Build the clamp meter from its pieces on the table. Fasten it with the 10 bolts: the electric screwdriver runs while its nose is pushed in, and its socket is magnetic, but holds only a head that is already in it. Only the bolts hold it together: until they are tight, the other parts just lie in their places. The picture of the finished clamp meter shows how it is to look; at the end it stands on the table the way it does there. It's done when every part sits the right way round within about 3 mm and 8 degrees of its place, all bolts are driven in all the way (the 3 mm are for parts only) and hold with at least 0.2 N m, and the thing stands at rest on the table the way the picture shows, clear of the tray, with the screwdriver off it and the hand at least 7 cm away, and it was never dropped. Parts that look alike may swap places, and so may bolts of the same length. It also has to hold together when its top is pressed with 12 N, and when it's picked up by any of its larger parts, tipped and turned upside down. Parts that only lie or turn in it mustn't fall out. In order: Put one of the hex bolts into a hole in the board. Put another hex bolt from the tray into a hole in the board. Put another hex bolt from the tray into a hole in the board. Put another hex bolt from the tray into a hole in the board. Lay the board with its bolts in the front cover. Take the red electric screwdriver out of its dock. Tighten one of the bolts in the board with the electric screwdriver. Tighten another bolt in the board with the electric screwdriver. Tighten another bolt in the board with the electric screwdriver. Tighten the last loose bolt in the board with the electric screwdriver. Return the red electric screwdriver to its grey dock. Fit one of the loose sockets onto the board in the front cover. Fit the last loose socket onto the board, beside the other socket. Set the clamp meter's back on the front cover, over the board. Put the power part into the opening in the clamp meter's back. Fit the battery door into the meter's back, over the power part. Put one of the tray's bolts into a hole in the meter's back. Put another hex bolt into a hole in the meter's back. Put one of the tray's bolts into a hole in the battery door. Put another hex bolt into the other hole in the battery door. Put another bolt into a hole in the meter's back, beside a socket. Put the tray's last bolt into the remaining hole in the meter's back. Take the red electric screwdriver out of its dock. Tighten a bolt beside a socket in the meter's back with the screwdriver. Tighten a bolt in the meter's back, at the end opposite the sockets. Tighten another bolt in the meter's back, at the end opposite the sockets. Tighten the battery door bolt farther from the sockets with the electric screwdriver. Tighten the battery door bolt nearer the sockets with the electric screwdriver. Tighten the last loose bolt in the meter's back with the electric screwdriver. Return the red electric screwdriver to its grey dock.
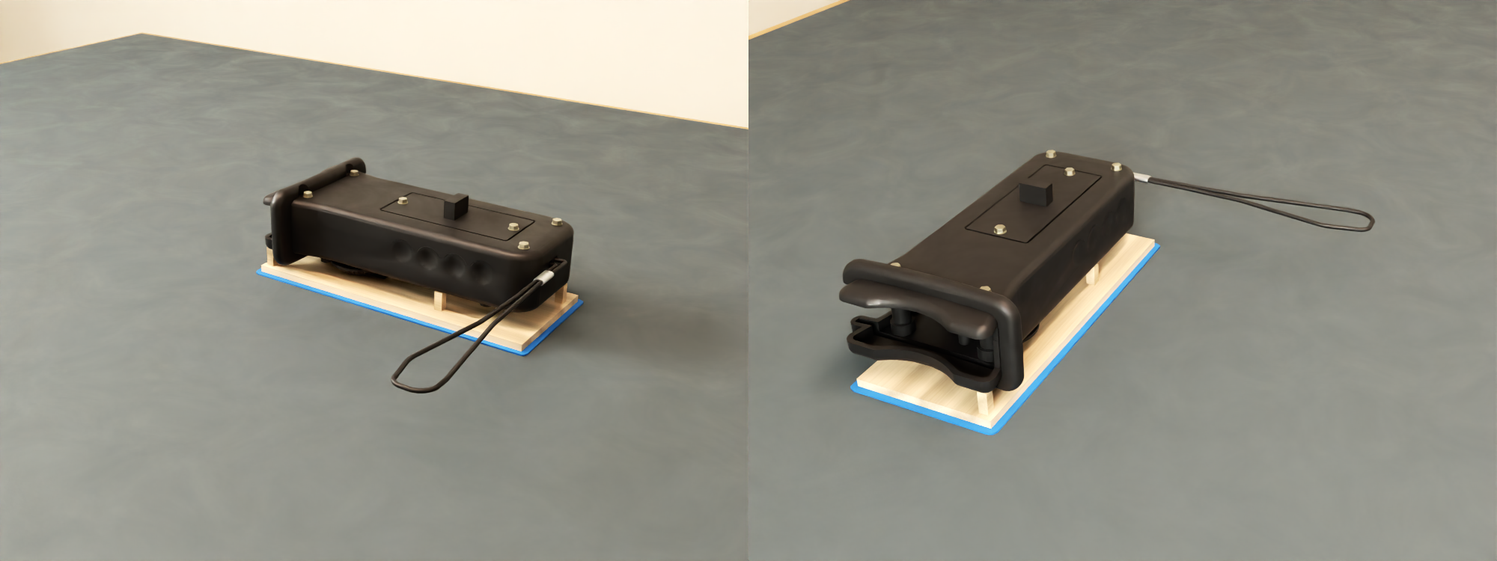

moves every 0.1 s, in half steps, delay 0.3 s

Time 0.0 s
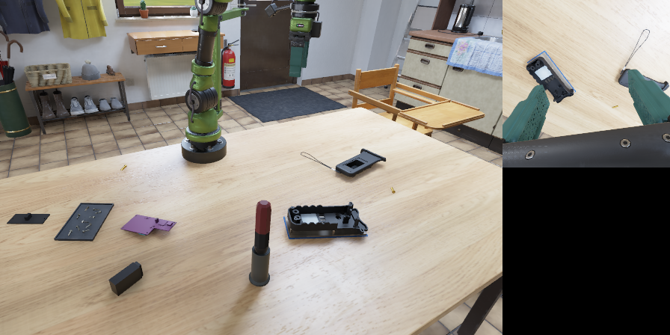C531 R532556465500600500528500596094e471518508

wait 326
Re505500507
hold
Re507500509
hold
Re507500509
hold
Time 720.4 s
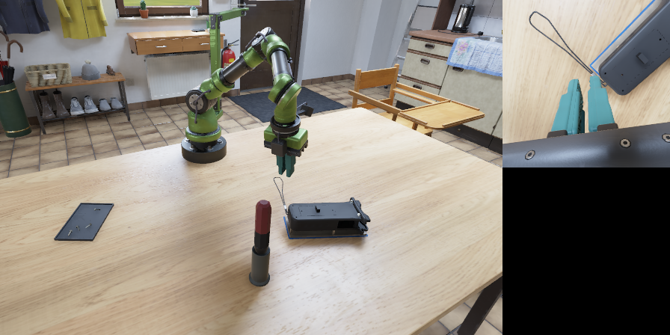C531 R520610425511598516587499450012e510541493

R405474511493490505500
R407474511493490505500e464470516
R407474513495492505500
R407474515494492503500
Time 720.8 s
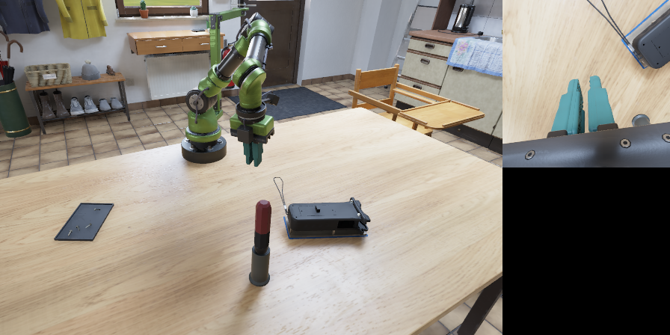C531 R499604427507599511590499457012e501532497

R408474521494492503500
R408474522495492505500e451472526
R409474524494490503500
R415474526494492503500e456478529
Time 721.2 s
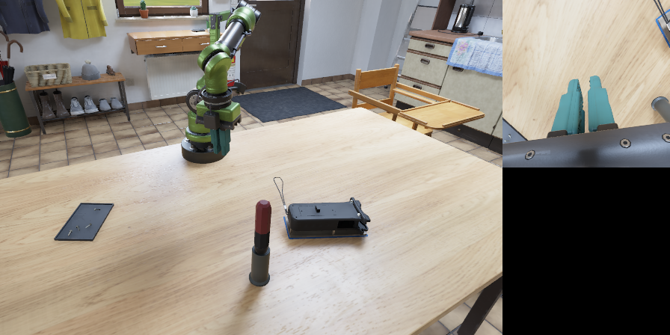C531 R481599429505600507593498462012e494527500

R427478526494494503500
R441482523496494503500
R456486517496494503500
R473490510
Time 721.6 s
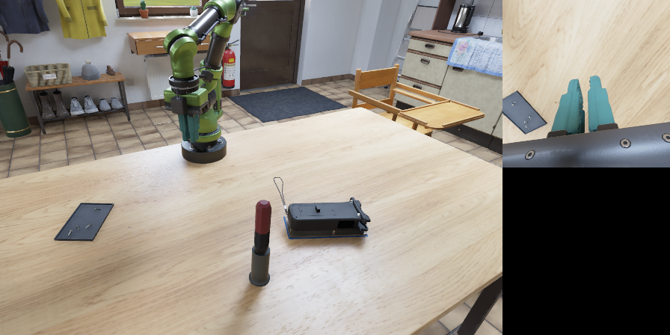C531 R461593435502600503595499469012e483521506

R488496504
hold
hold
hold
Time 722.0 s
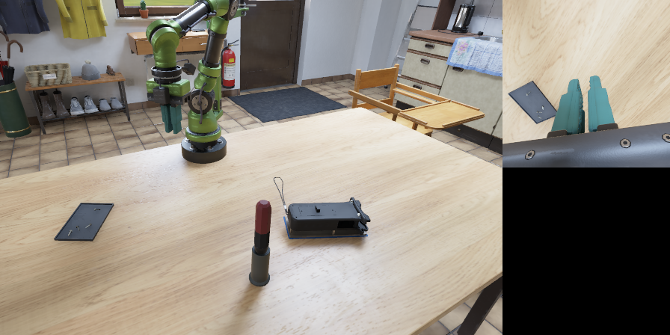C531 R451590439501600500596499472012e479519510

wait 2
R500498500
R502494502e493498507
R502492502498500500500e484494515
R500492502e476492518
R500492502498500498500e468492517
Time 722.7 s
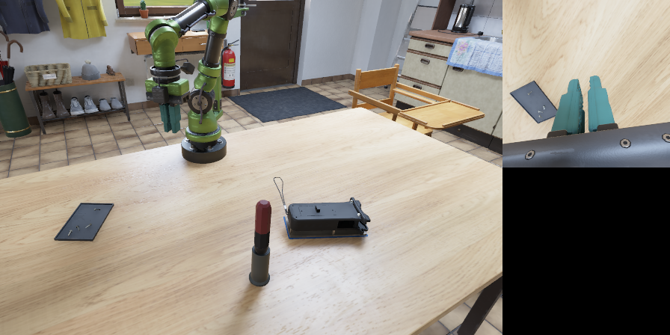C531 R450590439501600500596499472012e479519510

R500494500e464492516
Re461494510
R498502498e462494504
R499506496
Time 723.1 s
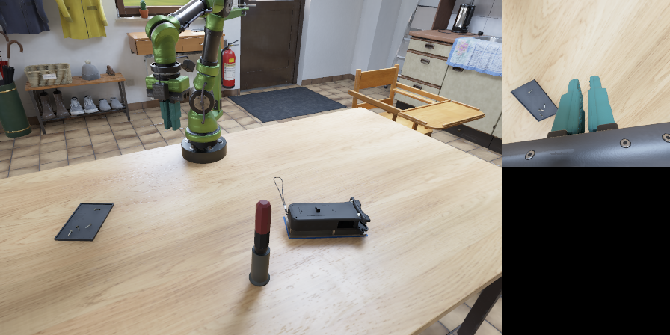C531 R451588439501600498596499472012e474518513

R499510496502500502500e471498496
R500510498
R502506498502500500500
hold
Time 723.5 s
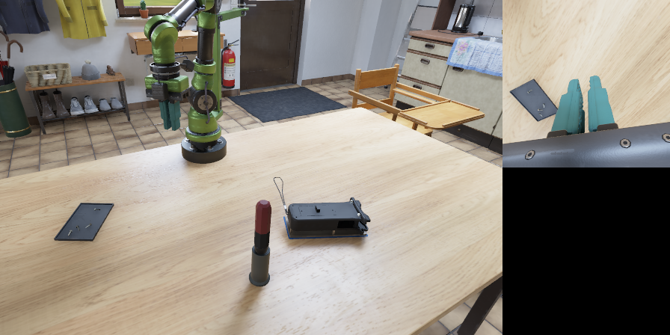C531 R451588439501600499596498472012e467517514

hold
R500500500
hold
hold
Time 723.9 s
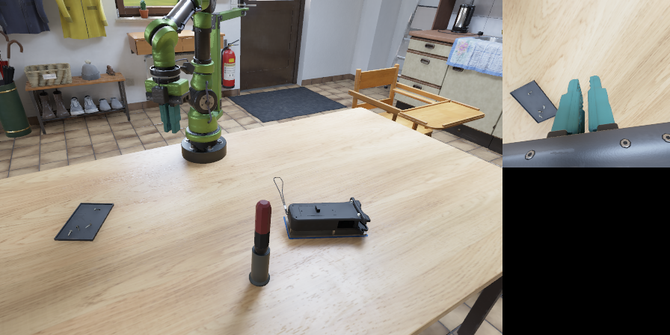C531 R450590438501600500596499472012e463517513

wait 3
R498502498
R489510492494500499500
R477518483487498496500
R464528475479498493500
R450538467470500492500
R441548461465502493500
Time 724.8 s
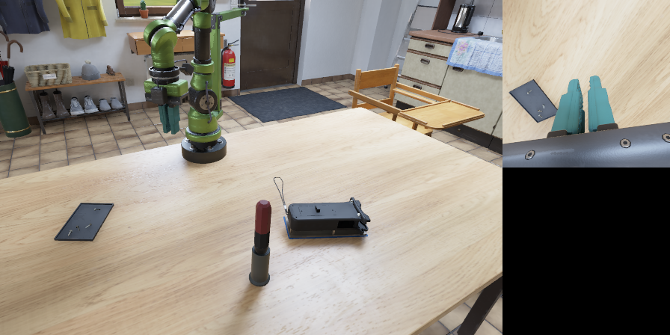C531 R449591438501600498596498472012e463517513

R434552456463506494500
R428554455461510498500
R426554455462514502500
R424556457463518508500
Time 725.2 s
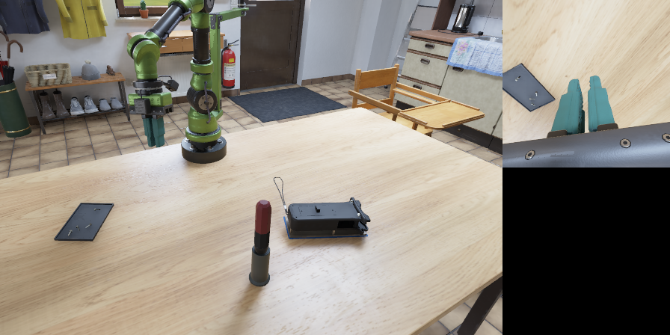C531 R439599431507597478596488474012e460516512

R420558458466522513500
R417558460469524519500
R419556460471526525500
R419554460476528530500
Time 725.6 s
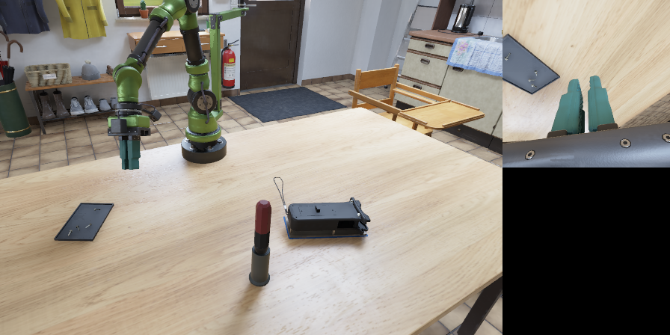C531 R423612421502587451593480469012e449517507

R424554465481528533500e424546443
R440554479488522528500e418554454
R460552490495516519500e426554465
R481544493498508510500e438548479
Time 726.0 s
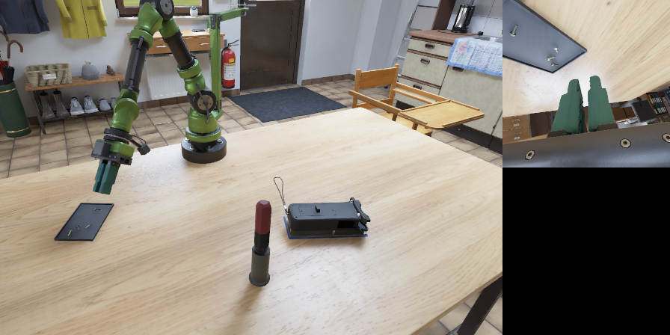C531 R405625412477574437588489454012e431523498

R494536499e450540492
R500520500
hold
hold
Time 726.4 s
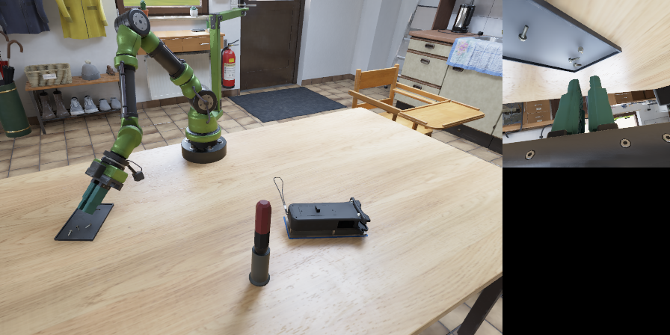C531 R396636409458565437583499444012e415535491

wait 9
R500502500
R500510498
R499518496e475524496
R499522496
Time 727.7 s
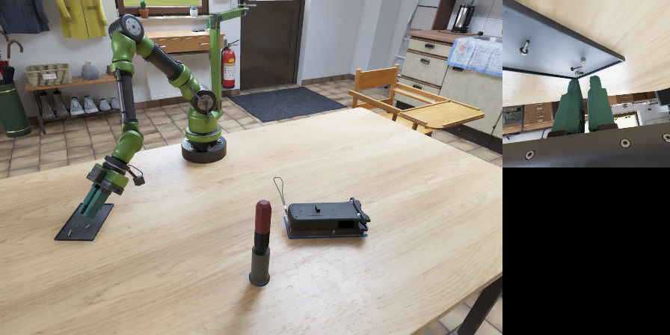C531 R396638409458565437583499444012e412537490

R500524498e471528498
R502520498500498500500
R500512498e480520503
R498506498
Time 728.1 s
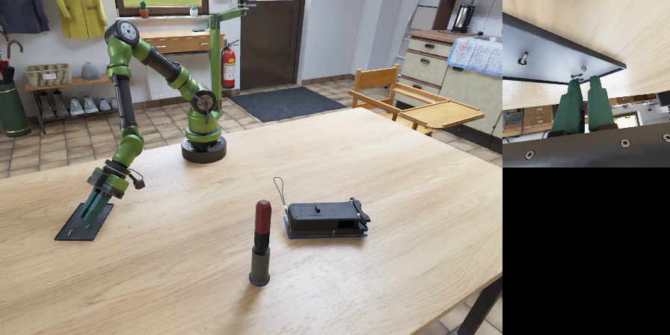C531 R395642408458565437583500444012e408541489

hold
R500502500500500500489
hold
hold
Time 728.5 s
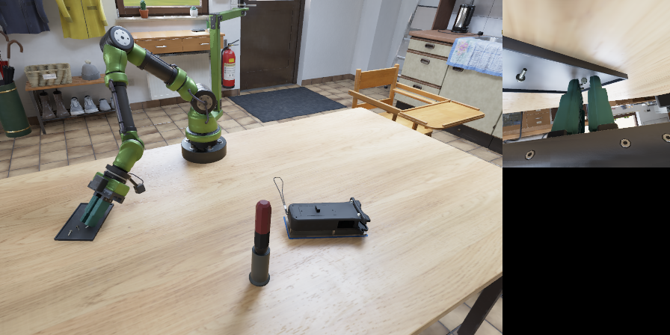C531 R395645408458565436583500445012e404546490

hold
hold
hold
hold
hold
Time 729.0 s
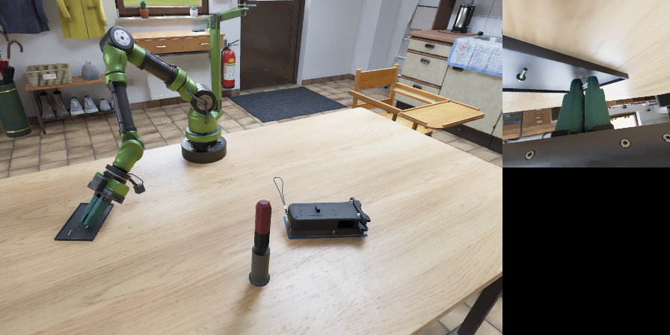C531 R395645408458565436583500445006e404546490

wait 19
R502492502e499498506
R504478501e499492518
R513462506502490498500
R532454511507478495500
R549446519511466494500
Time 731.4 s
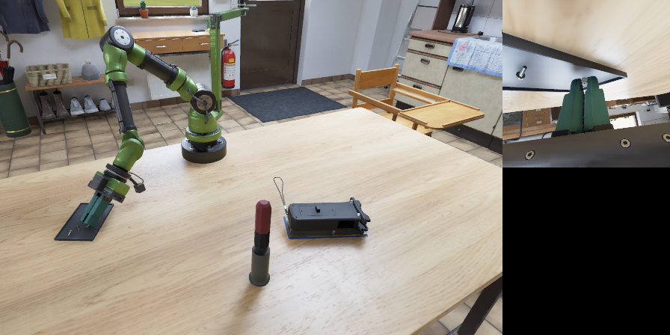C531 R396642408458565436583500445006e404545492

R563440527515456494500
R572436531522452497500
R578438532524450500500
R576440531525450502500
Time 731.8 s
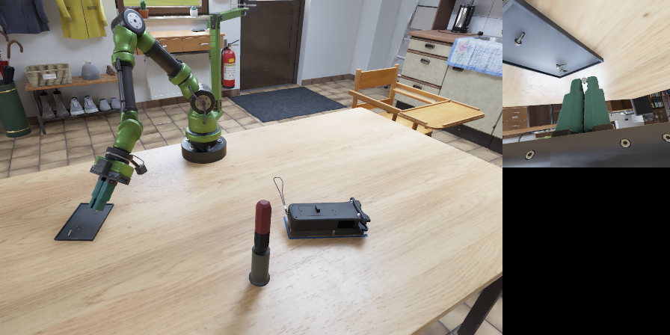C531 R404632411474570434593499462006e411535499

R572440533529452502500e613466521
R567440540531456505500
R562442547533458507500
R562442549531460507500
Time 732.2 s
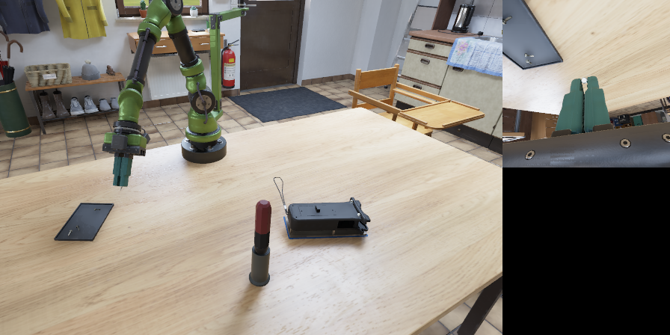C531 R421618418497581442600503499006e439520505

R555442554531462507500e588500519
R552440561531464507500
R550440563530464508500
R556444558528460512500
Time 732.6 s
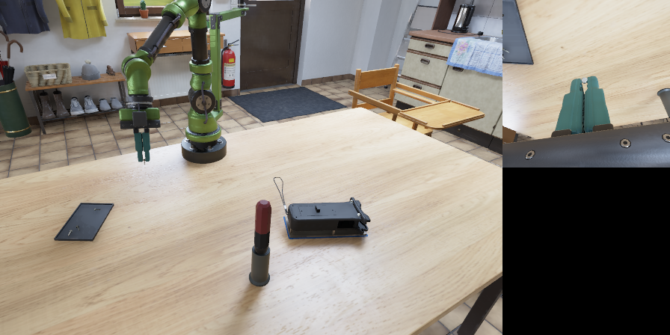C531 R436604430508594467594504535006e464517512

R562452549528456514500e537508527
R566466532525452514500
R567482514520450513500
R568500493516448514500
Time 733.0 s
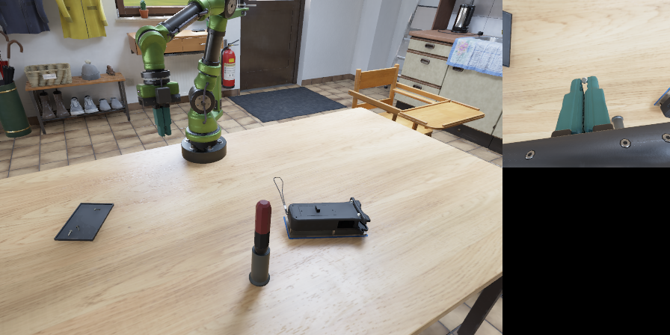C531 R446593442507599487582502558006e478519516

R569516475510446513500
R562524468506452509500e432486468
R550526468503462506500
R542524469501468504500e375496441
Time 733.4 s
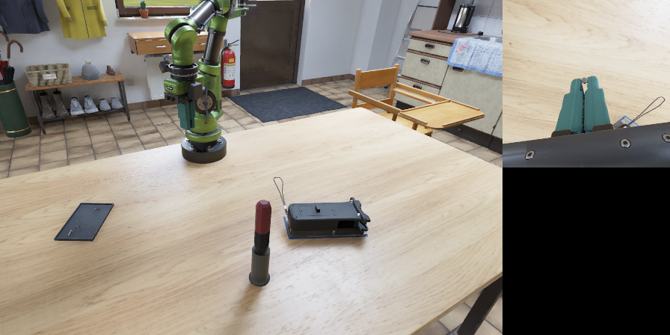C531 R463591442496600503549499587006e475518517

R543524467499468504500
R556532459501458504500e394534391
R560536456501452506500e419552373
R550530468501462506500e421572373
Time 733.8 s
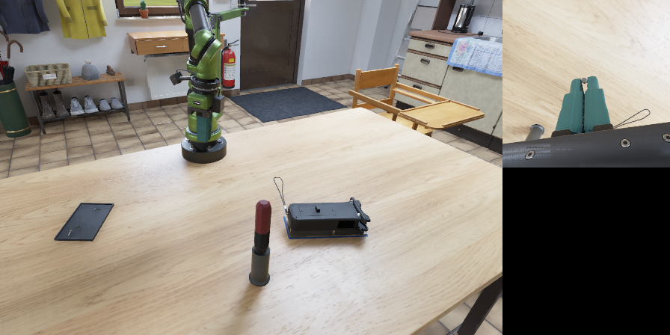C531 R474597436491600503523499597006e450518503

R527514482499480504500e414590388
R509504491496494501500e439568433
hold
R498500500500500500500
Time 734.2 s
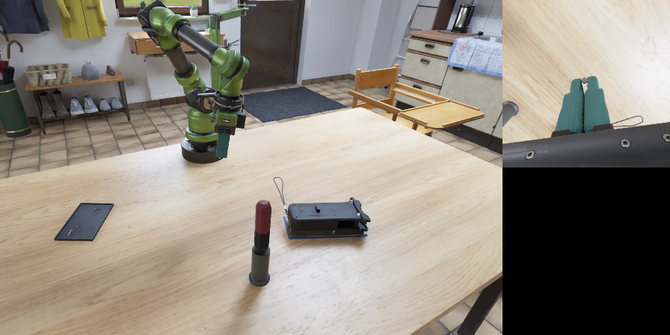C531 R484603429486599501496498600006e432533476

hold
hold
hold
hold
hold
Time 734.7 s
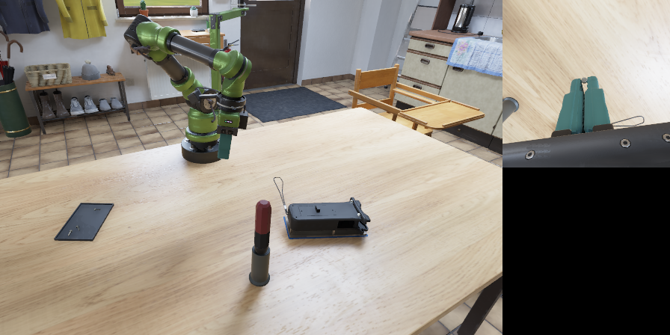C531 R484603429487599500496499600006e429536473

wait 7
R498500500
R488496502500502498500
R477492506500506498500
R463488512501510496500
R452484514501514494500
R438478516501518494500e451500548
R428474519501520492500
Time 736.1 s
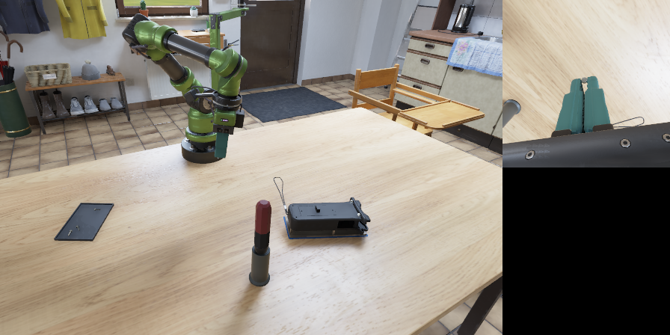C531 R481602429488599500498500600006e427536476

R425474524501520492500
R429474525499518492500
R437476522499518494500e464506556
R449480520501516496500
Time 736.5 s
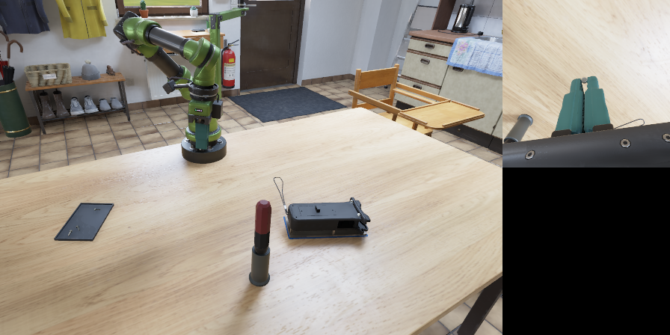C531 R468597433494600501511499599006e416536486

R464486514499510496500
R475490510500506498500
R486494504500504500500
R496498501500502500500
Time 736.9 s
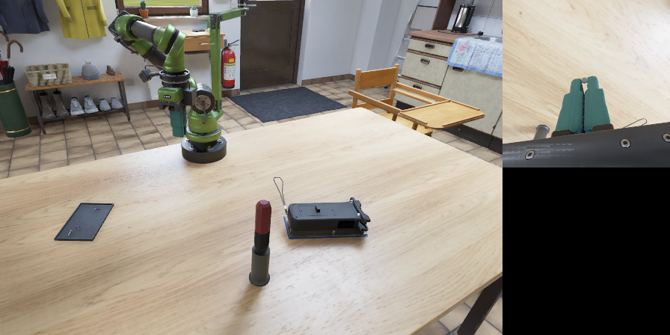C531 R453591438500600501525499597006e408537501

hold
hold
hold
hold
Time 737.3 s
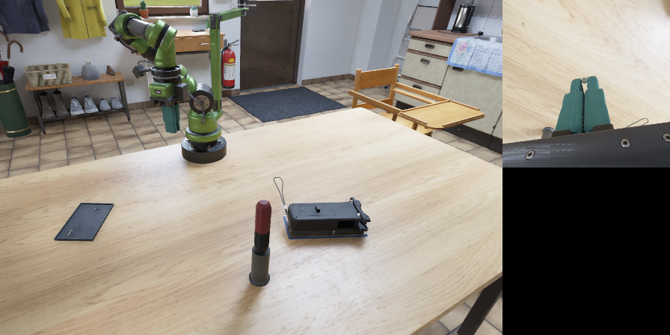C531 R451590439500600501527499596006e407537503

R500498502
R499492504e510490513
R497488509500498500500e522476527
R496484511e536464537
R498482512498498500500e551458543
R500484510e564454545
R501490508500498500500e577454539
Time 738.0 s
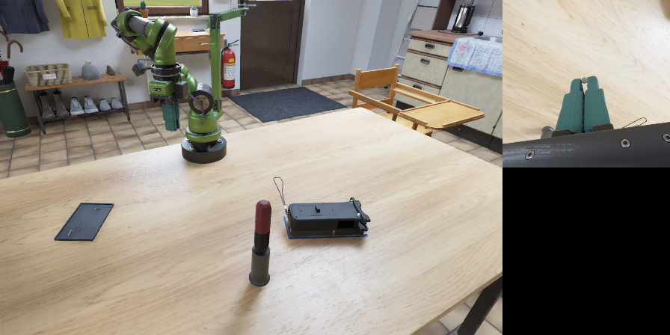C531 R450589440501600501527499596006e409534506

R504496501e585458527
R505504495e589464514
R503510491500502500500e586470505
R500514488e576478494
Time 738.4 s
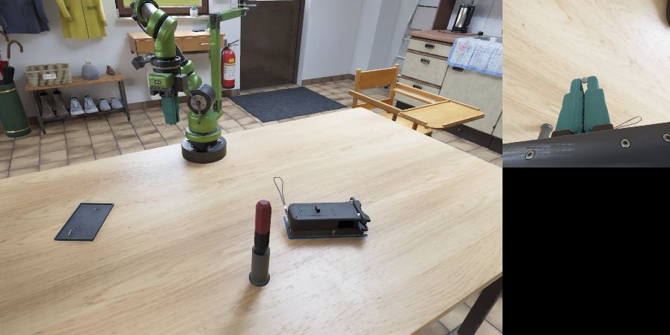C531 R450585442501600500525500597006e423525515

R498516486500502500500e563486488
R498516486500504500500
R496512490e531496489
hold
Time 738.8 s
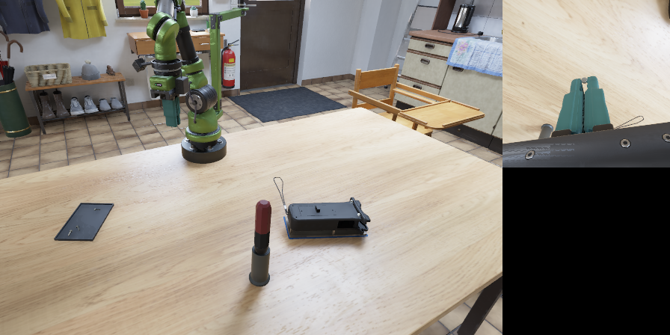C531 R451587440501600500526500597006e442518517

R500502500
hold
R500500500
hold
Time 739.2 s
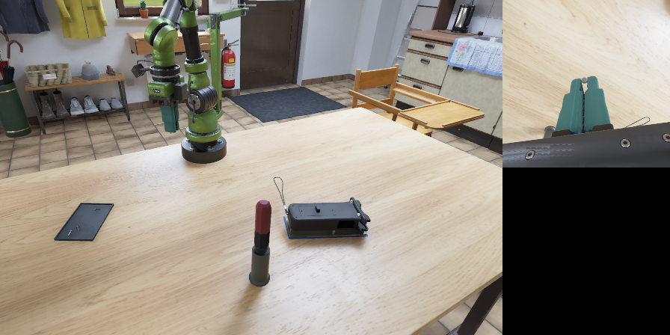C531 R450590438501600500528500596006e449517515

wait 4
R506502497500496500500
R519508491502490502500
R534514485501480504500
R550520480501472506500
R565526476501464508500
